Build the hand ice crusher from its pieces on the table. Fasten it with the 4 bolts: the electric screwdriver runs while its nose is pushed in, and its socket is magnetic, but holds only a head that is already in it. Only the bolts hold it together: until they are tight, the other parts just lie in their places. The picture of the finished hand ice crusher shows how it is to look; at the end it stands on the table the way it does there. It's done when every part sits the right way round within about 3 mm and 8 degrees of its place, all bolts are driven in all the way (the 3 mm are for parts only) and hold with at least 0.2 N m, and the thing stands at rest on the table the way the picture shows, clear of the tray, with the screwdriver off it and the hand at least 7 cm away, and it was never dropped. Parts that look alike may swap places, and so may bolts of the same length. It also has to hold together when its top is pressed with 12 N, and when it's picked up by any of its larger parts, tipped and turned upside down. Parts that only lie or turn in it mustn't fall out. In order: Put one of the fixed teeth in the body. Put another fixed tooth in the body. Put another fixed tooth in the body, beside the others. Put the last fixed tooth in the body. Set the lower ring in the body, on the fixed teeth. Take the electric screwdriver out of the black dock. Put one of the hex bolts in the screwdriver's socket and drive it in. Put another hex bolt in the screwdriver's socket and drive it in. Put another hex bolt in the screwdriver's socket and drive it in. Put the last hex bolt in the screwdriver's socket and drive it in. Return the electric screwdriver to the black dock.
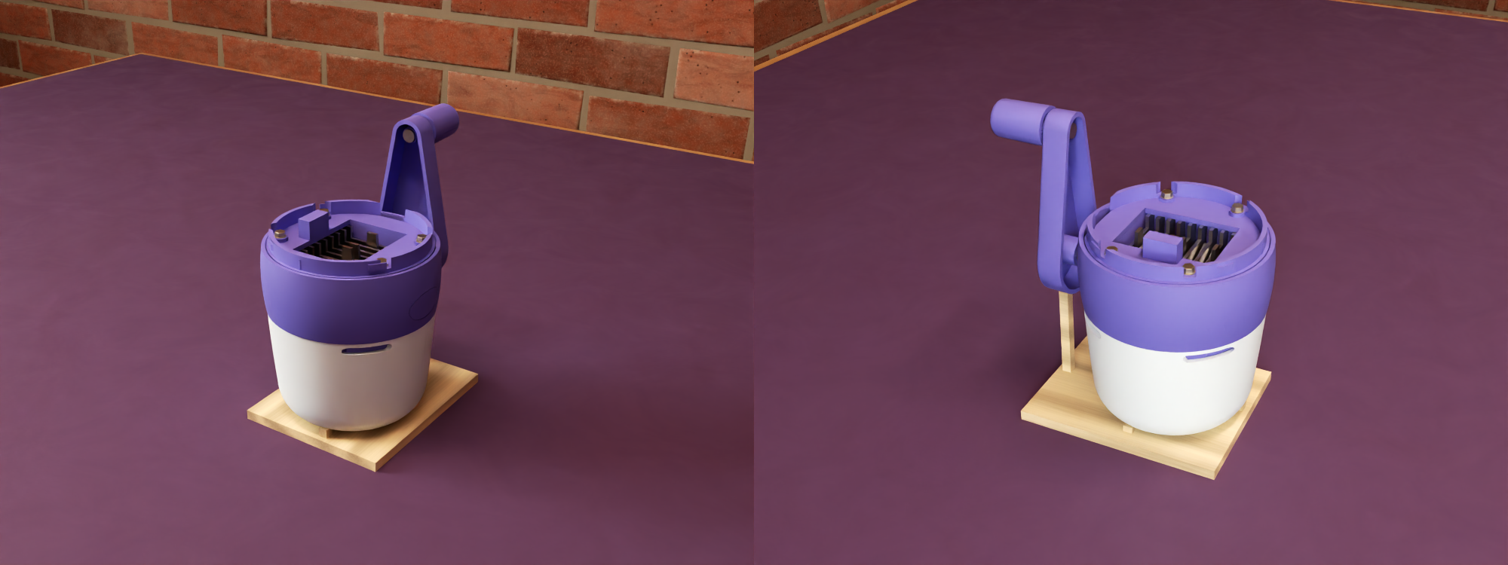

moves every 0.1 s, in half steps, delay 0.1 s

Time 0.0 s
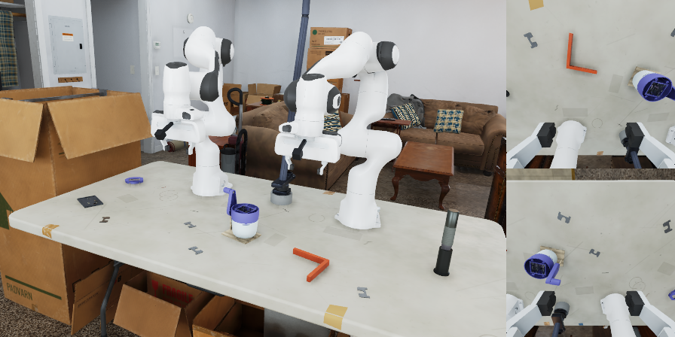C517 R440587580501600500410501543080e454503694 L546591545501600500410501544080e612503638

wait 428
R500500500500500500484
R500512503500502500500
R501526507500504500500
R503552514500508500500
R505572520500512500500
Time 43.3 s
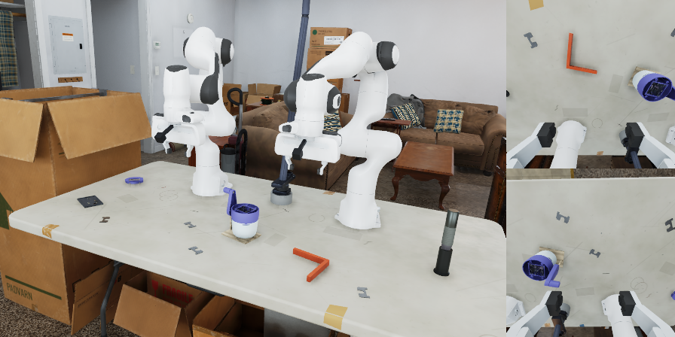C517 R440593581501600500411501546064e454503694 L546591545501600500410501544080e612503638

R505588526500516500500
R507592530500518500500
R507596533500518500500
R508596534500516500500
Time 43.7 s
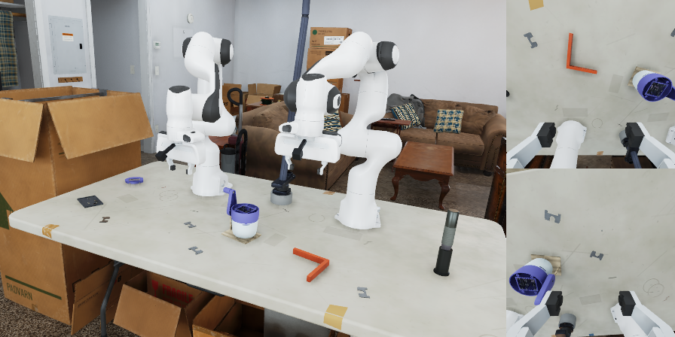C517 R442612587501600501418501557064e454503690 L546591545501600500410501544080e612503638

R510596538500516500500
R511592543499516501500
R512584552499518501500
R514576562500518500500
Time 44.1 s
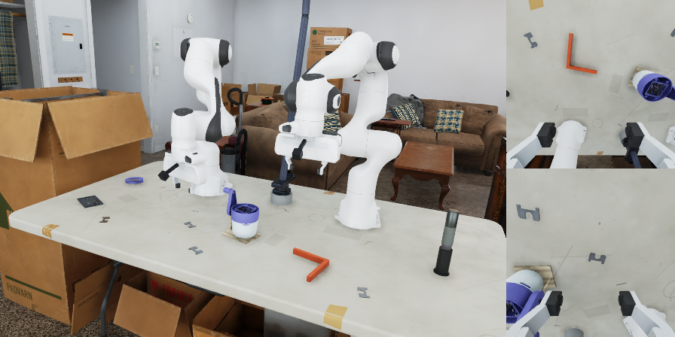C517 R444631597501600500426500567064e453504684 L546591545501600500410501544080e612503638

R511578554500518500500
R508588534500518500500
R504588518500516500500
R501578507500514500500
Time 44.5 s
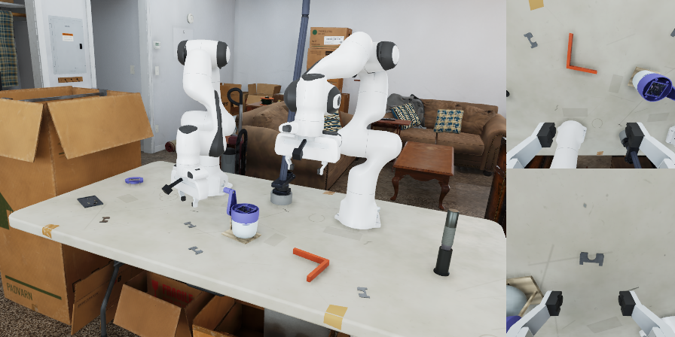C517 R446649605501600500435500576064e450508673 L546591545501600500410501544080e612503638

R500560503500510500500
R500542500500506500500
R499522499497504500500
hold
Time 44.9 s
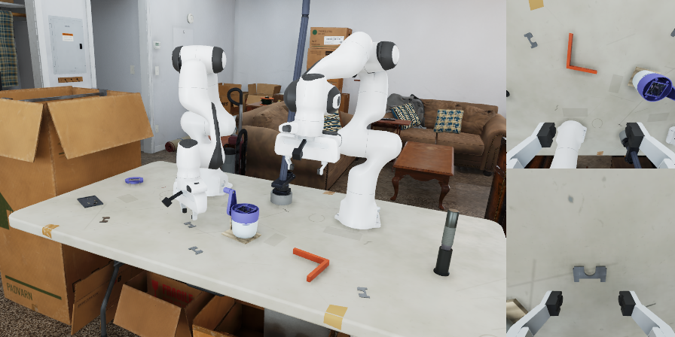C517 R446658605501600500440500580064e448513663 L546591545501600500410501544080e612503638

R500500500
hold
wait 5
R499506499
R499518499
